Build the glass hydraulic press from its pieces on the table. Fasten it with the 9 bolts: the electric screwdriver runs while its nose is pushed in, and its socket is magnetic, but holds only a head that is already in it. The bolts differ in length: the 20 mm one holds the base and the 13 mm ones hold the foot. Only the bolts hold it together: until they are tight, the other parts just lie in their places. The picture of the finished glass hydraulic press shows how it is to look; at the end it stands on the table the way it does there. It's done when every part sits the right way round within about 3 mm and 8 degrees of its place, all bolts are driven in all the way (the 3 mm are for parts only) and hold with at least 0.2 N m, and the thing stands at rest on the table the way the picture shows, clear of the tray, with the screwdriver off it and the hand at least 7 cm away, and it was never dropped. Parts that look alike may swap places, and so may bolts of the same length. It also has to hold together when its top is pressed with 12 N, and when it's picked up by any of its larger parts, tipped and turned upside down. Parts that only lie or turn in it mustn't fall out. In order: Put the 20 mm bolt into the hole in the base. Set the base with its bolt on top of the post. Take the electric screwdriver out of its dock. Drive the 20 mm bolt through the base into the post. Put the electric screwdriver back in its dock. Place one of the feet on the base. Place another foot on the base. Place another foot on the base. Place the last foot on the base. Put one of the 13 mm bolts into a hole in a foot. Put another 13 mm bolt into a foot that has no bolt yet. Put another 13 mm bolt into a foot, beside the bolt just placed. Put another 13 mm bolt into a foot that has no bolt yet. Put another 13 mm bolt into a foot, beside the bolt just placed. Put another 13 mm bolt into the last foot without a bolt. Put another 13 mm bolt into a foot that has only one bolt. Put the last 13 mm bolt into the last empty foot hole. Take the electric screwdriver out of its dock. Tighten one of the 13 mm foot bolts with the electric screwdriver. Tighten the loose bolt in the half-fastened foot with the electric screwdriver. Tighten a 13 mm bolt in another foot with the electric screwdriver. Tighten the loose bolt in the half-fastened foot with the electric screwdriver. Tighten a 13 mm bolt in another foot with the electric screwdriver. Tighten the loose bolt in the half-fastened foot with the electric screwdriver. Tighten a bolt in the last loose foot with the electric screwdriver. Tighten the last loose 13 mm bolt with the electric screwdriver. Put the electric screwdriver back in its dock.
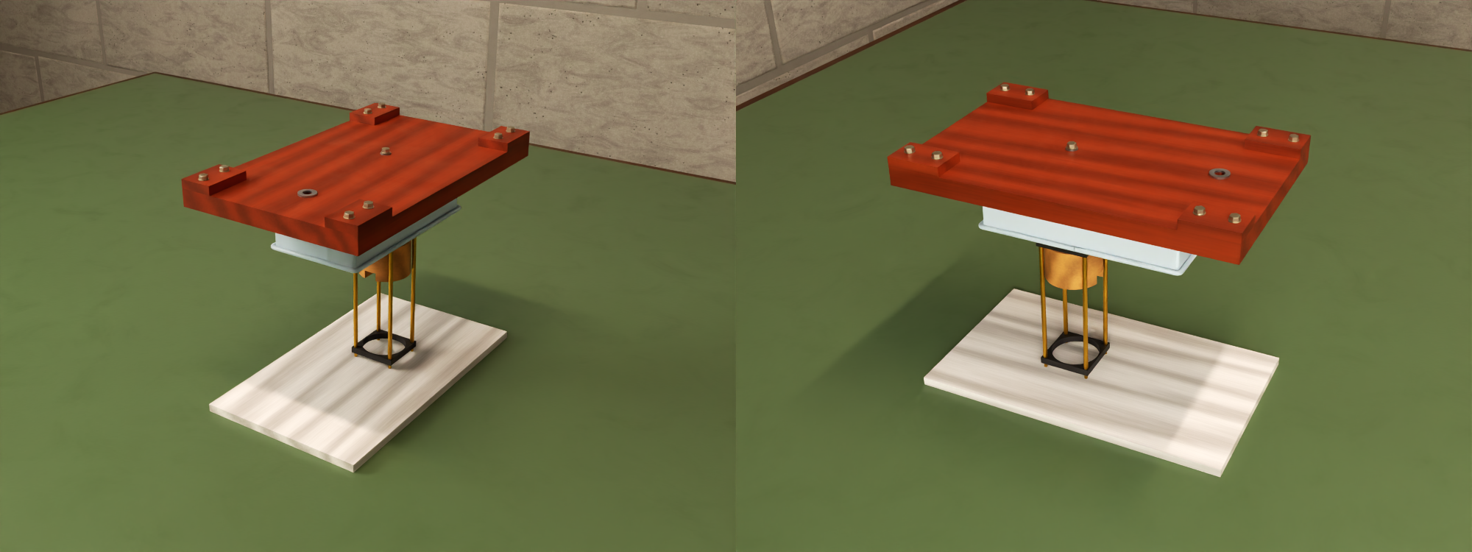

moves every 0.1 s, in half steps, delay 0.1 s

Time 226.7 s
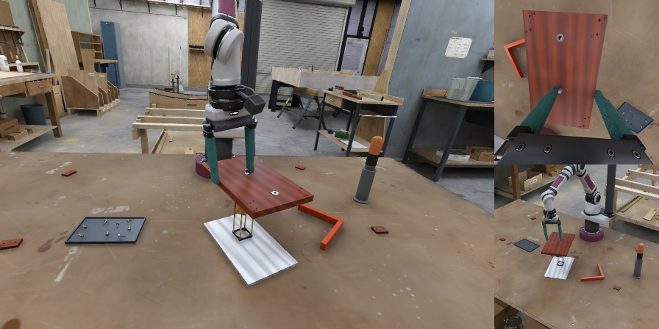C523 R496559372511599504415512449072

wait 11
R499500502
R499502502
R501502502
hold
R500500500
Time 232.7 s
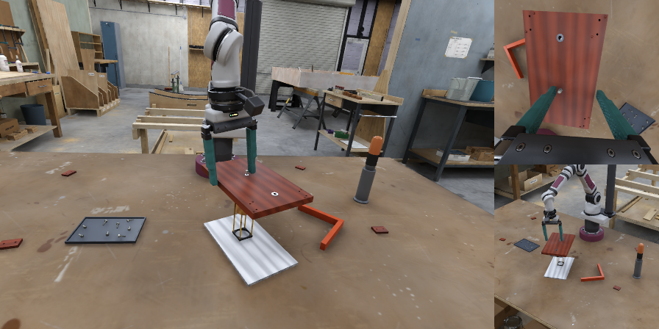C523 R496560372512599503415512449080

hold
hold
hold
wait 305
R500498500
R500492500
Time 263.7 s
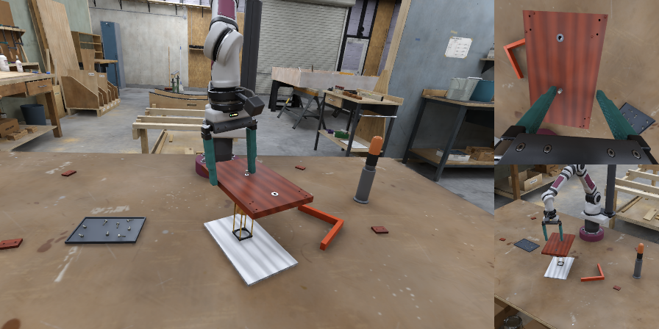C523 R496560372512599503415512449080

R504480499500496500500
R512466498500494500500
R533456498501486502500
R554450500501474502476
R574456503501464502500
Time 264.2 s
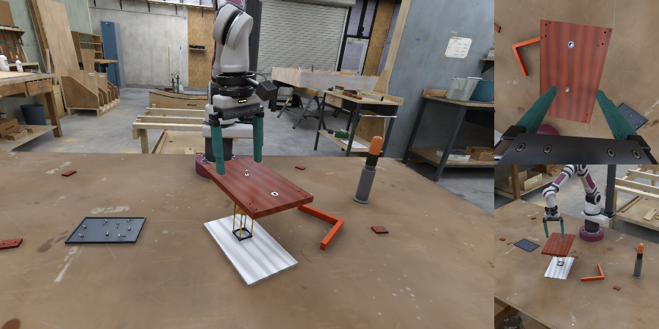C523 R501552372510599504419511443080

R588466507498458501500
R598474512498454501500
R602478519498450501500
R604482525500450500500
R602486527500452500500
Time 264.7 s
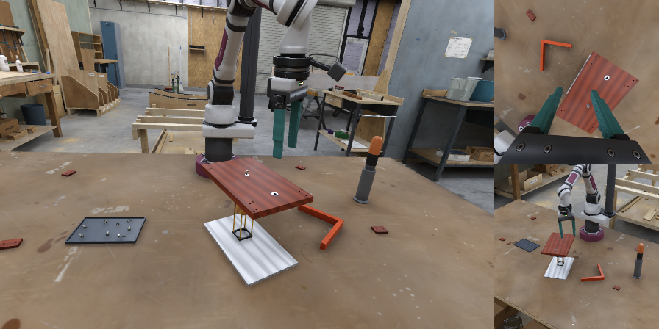C523 R524544375506600506448508415056

R600488532498452501500
R597490537498452499500
R594492542498454499500
R594492547498454499500
R590494550498454499500
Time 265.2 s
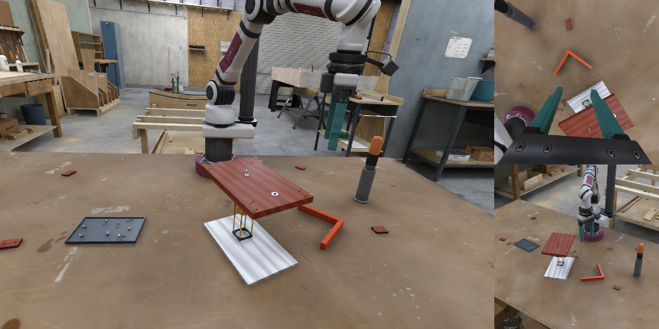C523 R550540385502600506488506401056

R588496555498454499500
R587498559498454499500
R586498564499454498500
R583500567499454498500
R580500570498454499500
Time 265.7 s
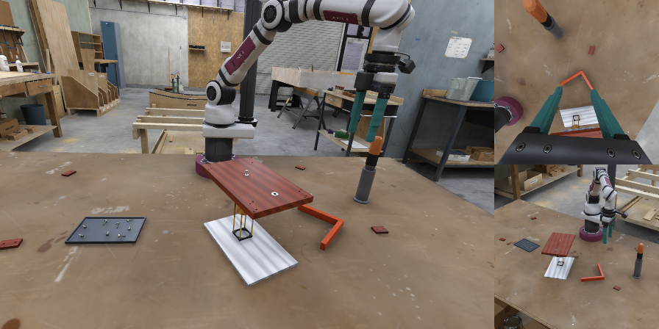C523 R572539400499600504529504404056

R575504575499456498500
R569506577499456498500
R567510582499456498500
R565514583499458496500
R557518577499462496500
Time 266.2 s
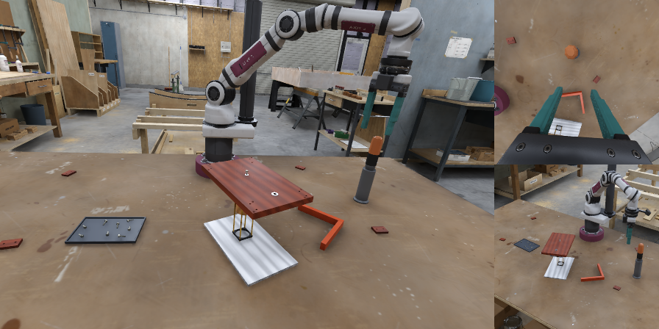C523 R590541421499600501564502423056

R548520567499466498500
R534518548499476498500
R519514530501486498500
R508508514501494498500
R504504505
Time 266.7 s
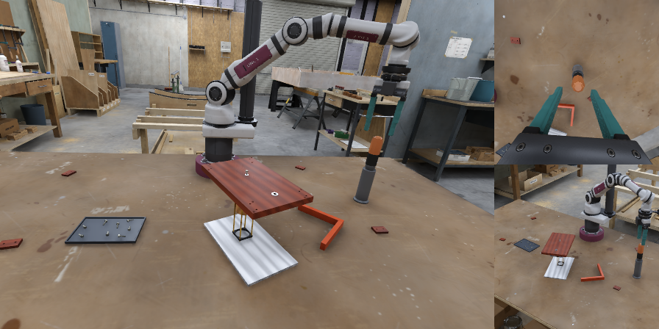C523 R599545434500600500580500439056

hold
hold
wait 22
R500500500500500500490
R500502500500502500500
R499504498500506500500
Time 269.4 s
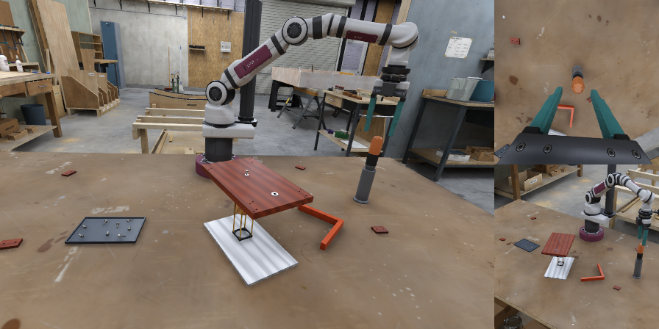C523 R600545434500600500580500440053

R499506498500514500500
R502510499500524500500
R504514499500530500500
R504520499500532500500
R502530499500526500500
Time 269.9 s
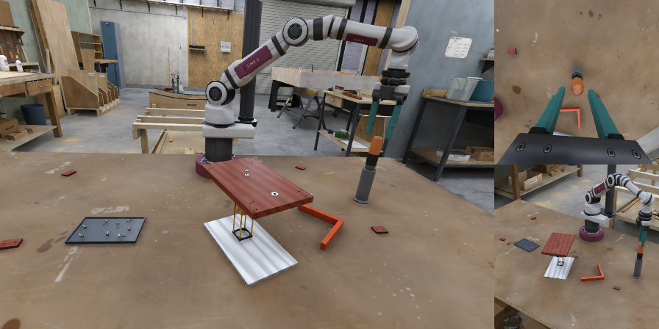C523 R600548434500600500567500426046

R502542499500516500500
R499552498500508500500
R499560498
R501558498
R502552499
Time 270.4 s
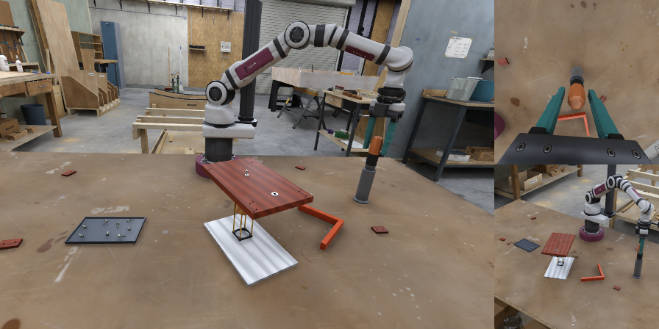C523 R600561433500600500558500419046

R500538500
R498524501
hold
R500502500
hold
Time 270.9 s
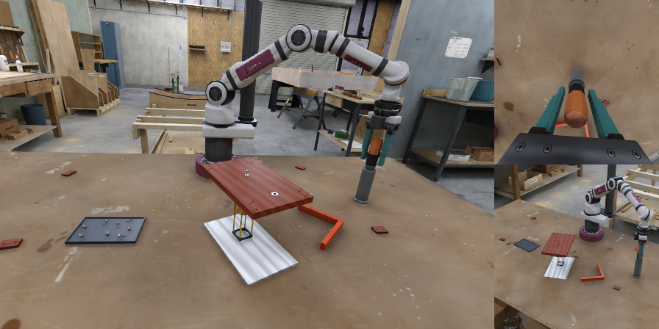C523 R600568433500600500559500419046

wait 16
R500500500500500500460
R500500500500500500460
R500500500500500500460
R500500500500500500465
hold
hold
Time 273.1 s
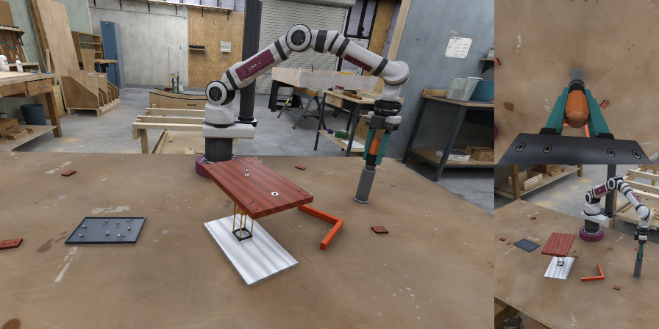C523 R600568433500600500559500419029

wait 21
R502498499
R502494499
R502484499
R502474499
R500464500
R500460500
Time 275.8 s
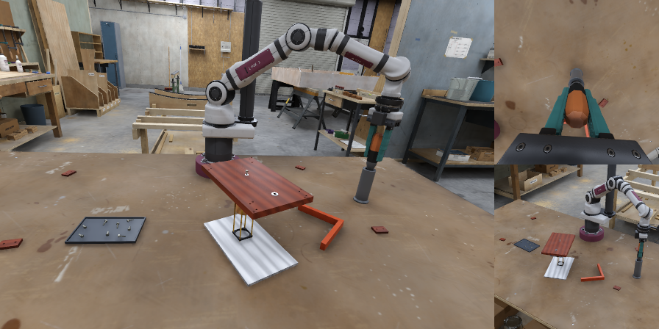C523 R600564433500600500559500419029

R500452500
R501442502
R498426501
R495412497
R490410488
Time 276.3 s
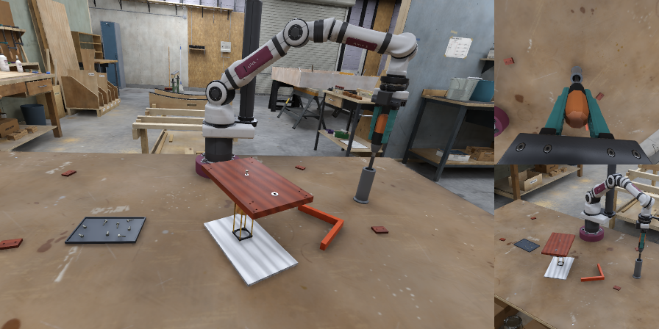C523 R600549433500600500559500419029

R485412477
R473424460
R461440441
R449454428500502500500
R441466422
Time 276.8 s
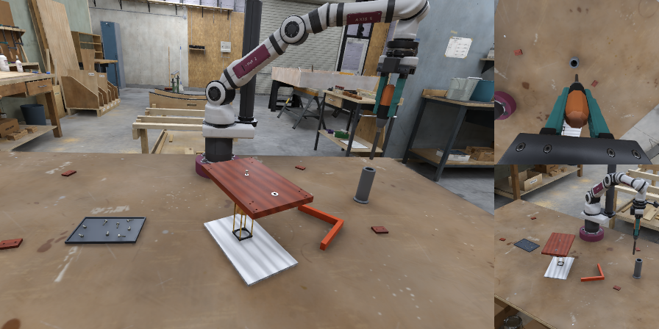C523 R594529423501600500559500419029

R434474422
R429480423499500502500
R425482427499502502500
R421482426
R418484429
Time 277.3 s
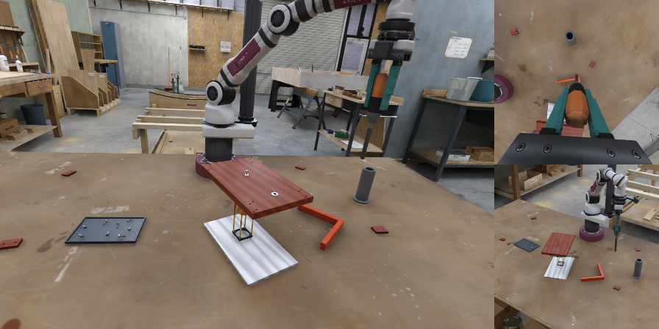C523 R576523404501600501557500418029

R417486433
R413488441
R406488447499502502500
R401490451
R401490455
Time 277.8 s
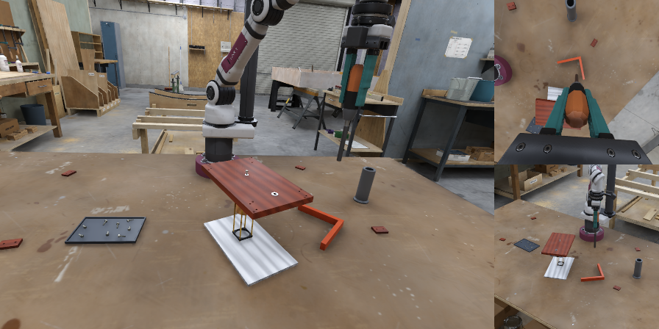C523 R554519388501600500557500418029

R400490459
R401490463
R398494468501502502500
R398498473
R397502479
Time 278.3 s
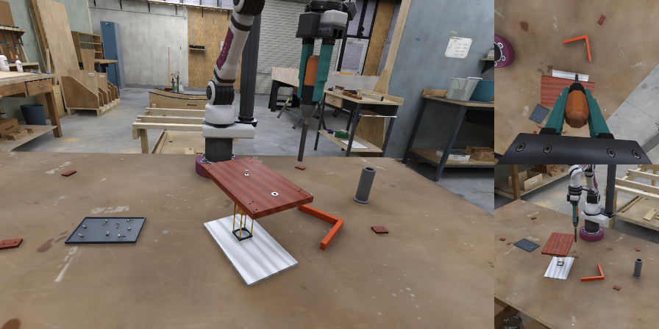C523 R528517378501600500556500417029

R397506485
R405512491499502502500
R417516496
R439516500
R463512501
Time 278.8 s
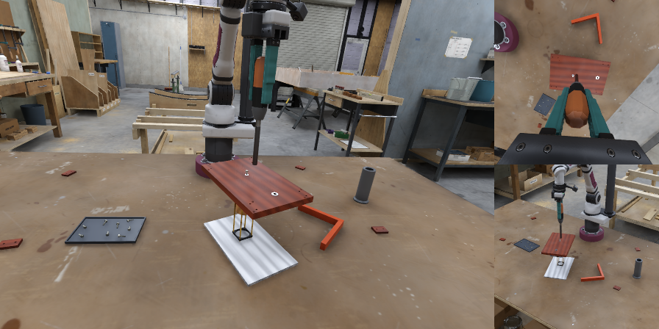C523 R504520375501600500555499417029

R483506499
R494502500
hold
hold
hold
hold
hold
R500498500
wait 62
R502502501
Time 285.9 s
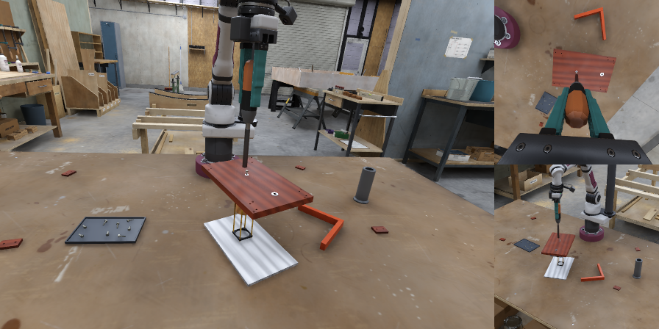C523 R501522375500600500555500417029

R506506505
R506508506
R506506506
R506504505
hold
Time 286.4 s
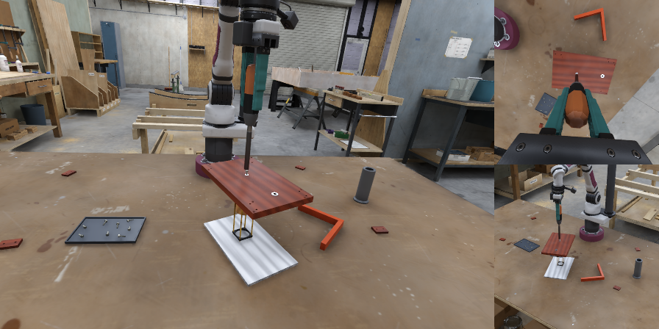C523 R502523377500600500555500417029

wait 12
R500500500
hold
R500502500
hold
R500502500
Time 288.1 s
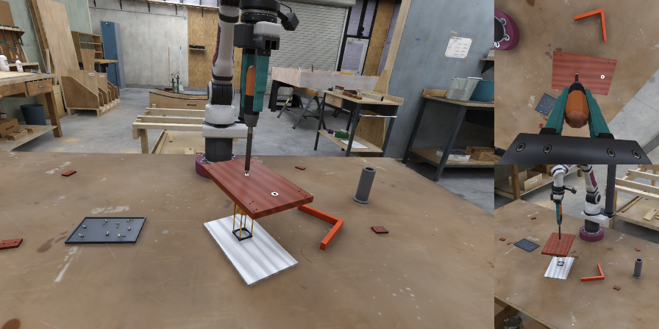C523 R503524377500600500555500417029

hold
R500502500
hold
R500502500
hold
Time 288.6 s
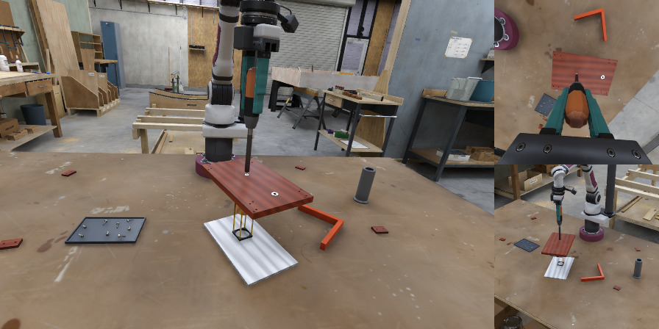C523 R503525377500600500555500417029

R500502500
hold
R500504500
hold
R500502500
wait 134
R500504500
R500506500
R500508500
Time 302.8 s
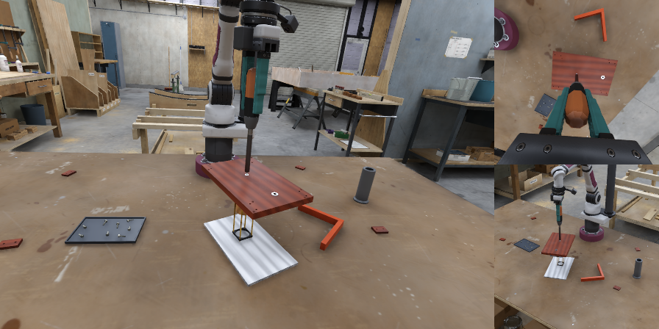C523 R503525377500600500555500417029

hold
hold
R499506498
hold
R499506498
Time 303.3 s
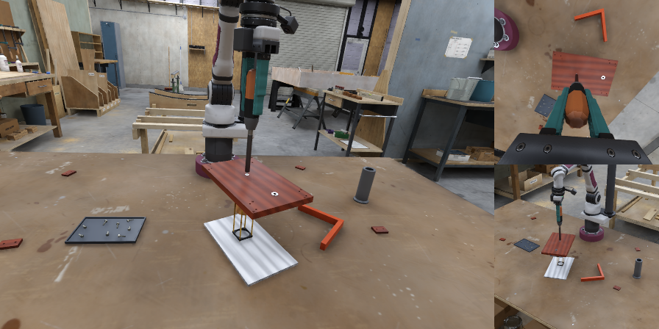C523 R503525377500600501555500417029

R500506500
R500508500
hold
hold
hold
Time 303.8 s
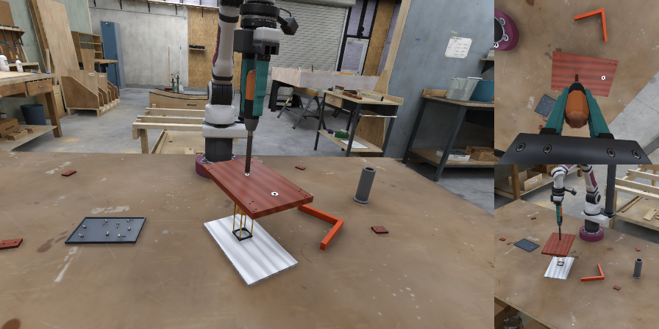C523 R503526377500600500555500417029

hold
R499506498
R499508498
hold
hold
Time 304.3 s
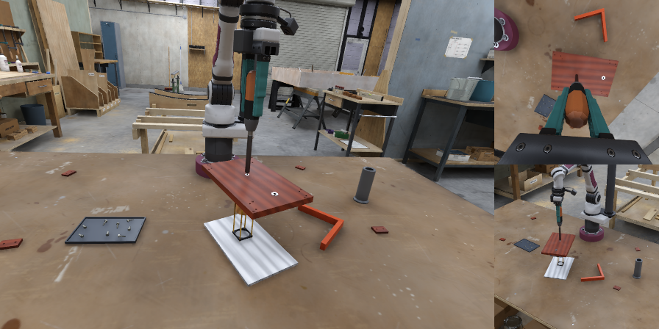C523 R503526377500600501555500417029

hold
hold
hold
hold
hold
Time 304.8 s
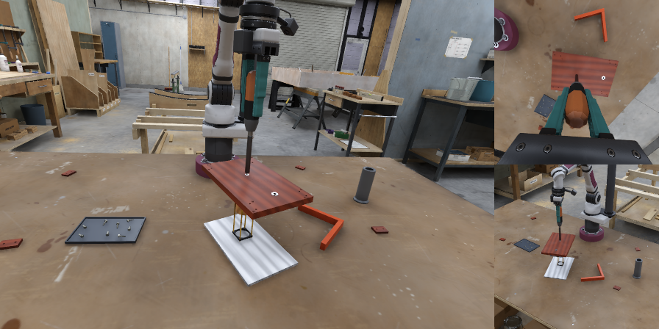C523 R503526377500600501555500417029

hold
hold
hold
hold
hold
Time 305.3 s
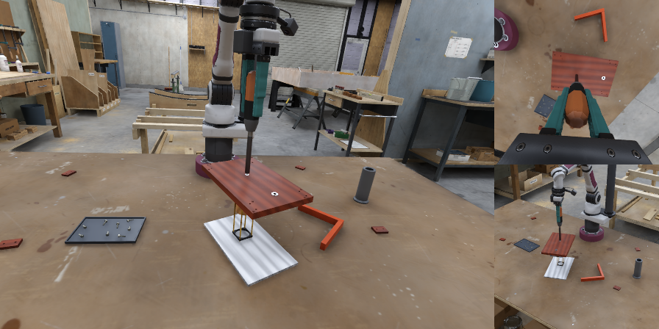C523 R503526377500600501555500417029

R499506498
hold
R500508500
hold
hold
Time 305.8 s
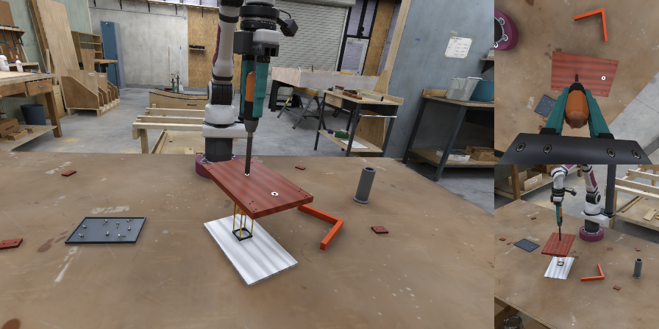C523 R503527377500600500555500417029

hold
R499506498
hold
hold
hold
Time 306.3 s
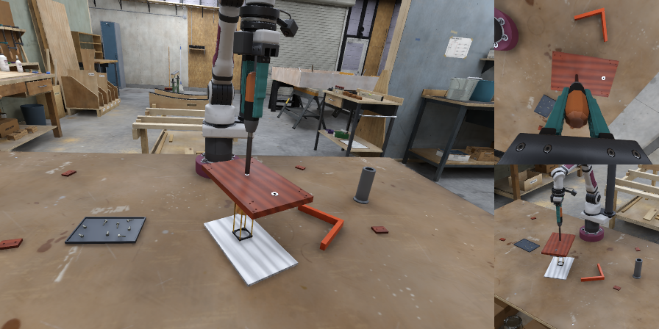C523 R503527377500600500555500417029

R499508498
hold
hold
hold
hold
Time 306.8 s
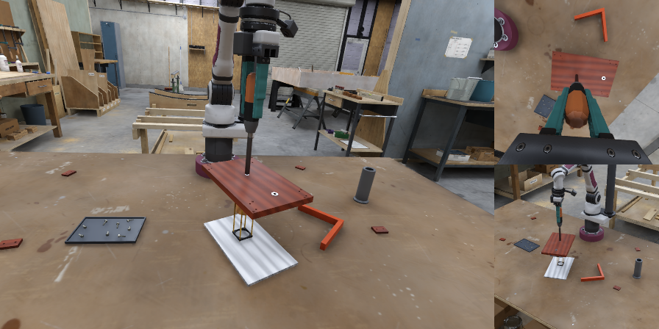C523 R503527377500600501555500417029

hold
hold
hold
hold
R500506500
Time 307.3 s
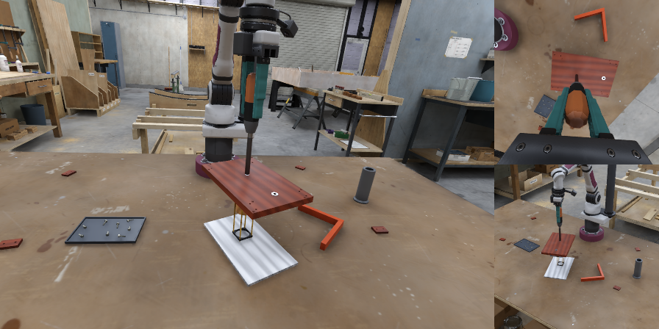C523 R503527377500600501555500417029

hold
R499506498
hold
R499508498
hold
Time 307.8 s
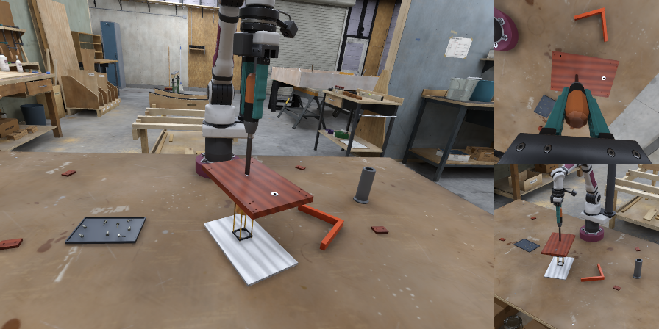C523 R503527377500600501555500417029

hold
hold
hold
hold
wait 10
R500502500
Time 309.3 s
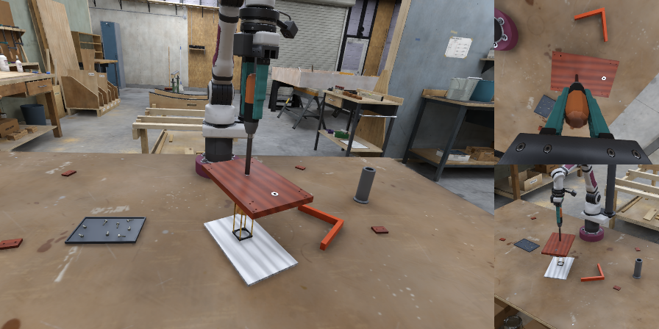C523 R503527377500600501555500417029

R500498500
R500498500
R500498500
hold
R500500500
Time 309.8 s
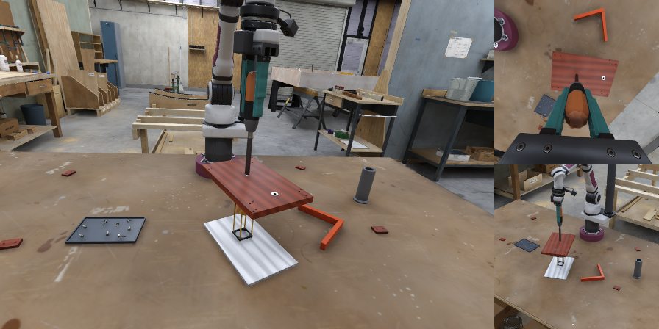C523 R503526377500600500555500417029

hold
R500498500
R499496498
hold
R500494500
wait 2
R500492500
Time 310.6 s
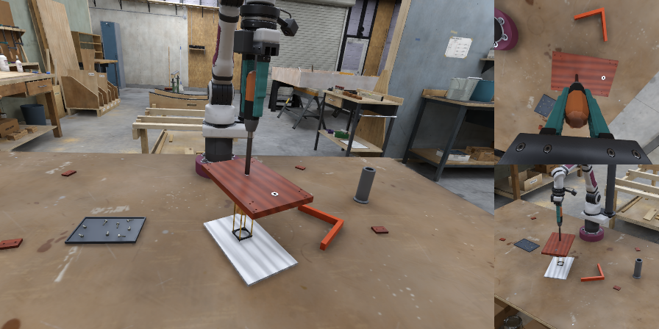C523 R503526377500600500555500417029

hold
R499492498
R500492500
R500492500
R500494500
